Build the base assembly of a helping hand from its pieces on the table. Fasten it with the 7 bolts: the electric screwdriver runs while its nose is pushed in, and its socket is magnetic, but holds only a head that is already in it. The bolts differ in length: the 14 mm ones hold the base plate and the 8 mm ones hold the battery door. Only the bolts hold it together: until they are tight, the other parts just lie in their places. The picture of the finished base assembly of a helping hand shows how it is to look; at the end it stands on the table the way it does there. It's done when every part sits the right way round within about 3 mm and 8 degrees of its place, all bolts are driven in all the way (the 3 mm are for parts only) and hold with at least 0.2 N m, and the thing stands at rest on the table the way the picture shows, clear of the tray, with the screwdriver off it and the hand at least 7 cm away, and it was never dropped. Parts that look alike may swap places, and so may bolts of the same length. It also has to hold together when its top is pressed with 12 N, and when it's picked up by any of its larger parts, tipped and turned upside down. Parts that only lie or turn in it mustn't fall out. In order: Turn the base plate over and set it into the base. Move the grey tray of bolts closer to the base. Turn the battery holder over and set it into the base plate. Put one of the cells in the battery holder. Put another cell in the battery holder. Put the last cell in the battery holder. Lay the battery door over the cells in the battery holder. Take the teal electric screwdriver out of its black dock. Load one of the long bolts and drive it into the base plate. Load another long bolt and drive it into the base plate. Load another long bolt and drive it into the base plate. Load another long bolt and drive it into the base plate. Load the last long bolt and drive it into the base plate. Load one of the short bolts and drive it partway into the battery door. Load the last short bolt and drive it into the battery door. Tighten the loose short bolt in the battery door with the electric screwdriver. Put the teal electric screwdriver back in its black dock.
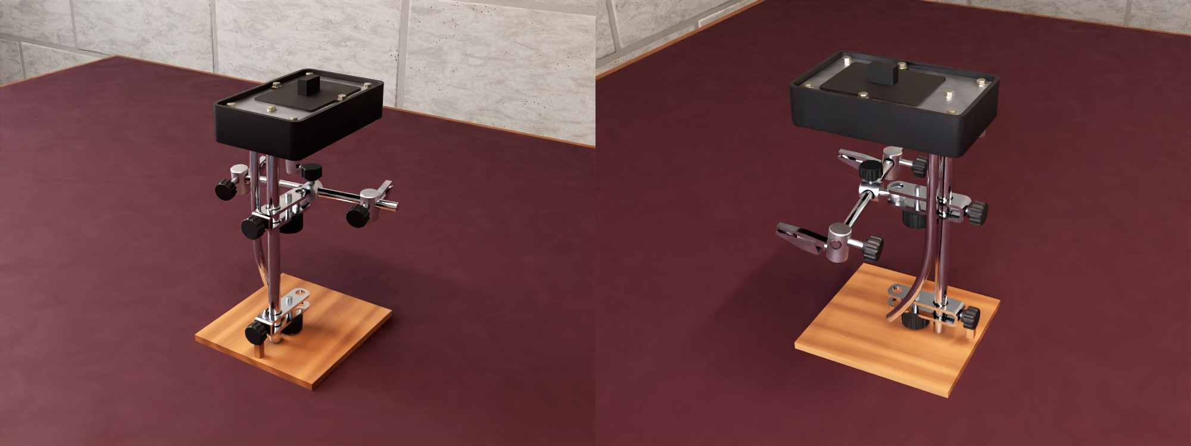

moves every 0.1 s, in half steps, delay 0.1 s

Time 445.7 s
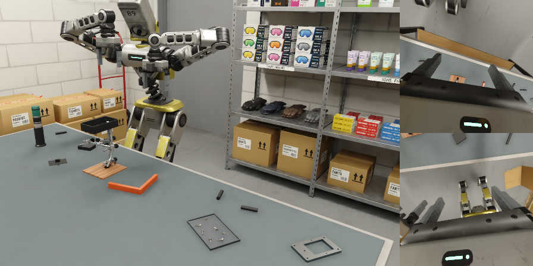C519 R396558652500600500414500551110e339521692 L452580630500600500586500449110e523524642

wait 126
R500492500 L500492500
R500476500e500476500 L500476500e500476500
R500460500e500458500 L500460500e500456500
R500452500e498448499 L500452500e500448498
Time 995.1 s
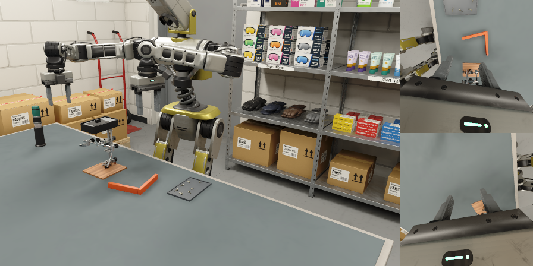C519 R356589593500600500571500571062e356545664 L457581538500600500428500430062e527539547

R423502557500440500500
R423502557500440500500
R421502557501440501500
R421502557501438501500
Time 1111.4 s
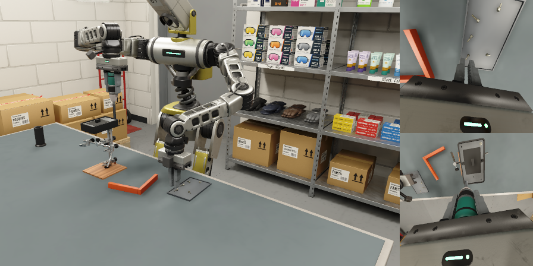C519 R420570564499600499412500548034e379527622 L481641516500600500582500442009e539568554

hold
R499512501
hold
hold
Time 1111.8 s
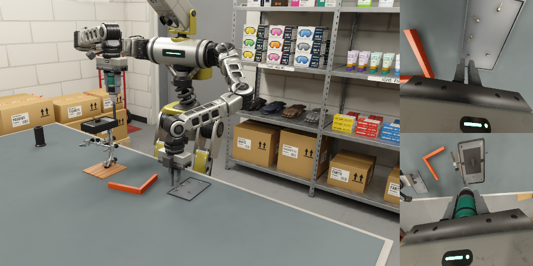C519 R420570564499600499412500548034e379527622 L481641516500600500582500442009e539568554

hold
hold
hold
hold
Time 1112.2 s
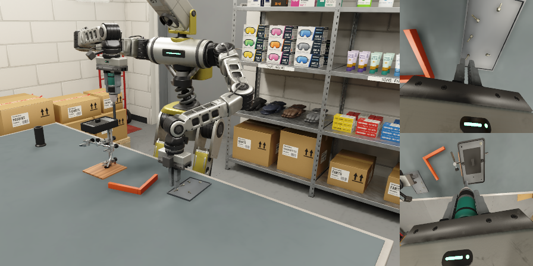C519 R420570564499600499412500548034e379527622 L481641516500600500582500442009e539568554

hold
R499512501
hold
hold
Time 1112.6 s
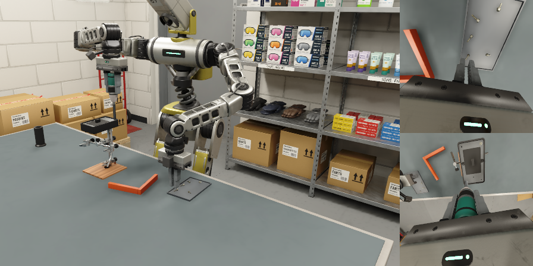C519 R420570564499600499412500548034e379527622 L481641516500600500582500442009e539568554

hold
hold
hold
hold
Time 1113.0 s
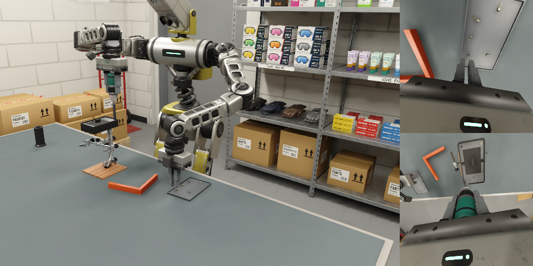C519 R420570564499600499412500548034e379528622 L481641516500600500582500442009e539568554

hold
R499512499
hold
hold
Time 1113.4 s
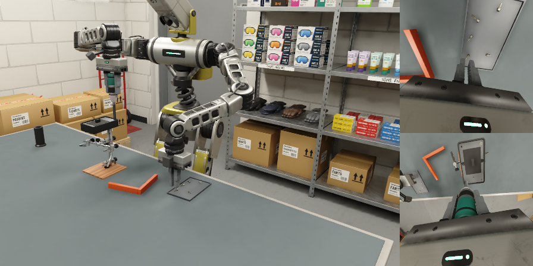C519 R420570564499600499412500548034e379528622 L481641516500600500582500442009e539568554

R499510501
hold
hold
R499512501
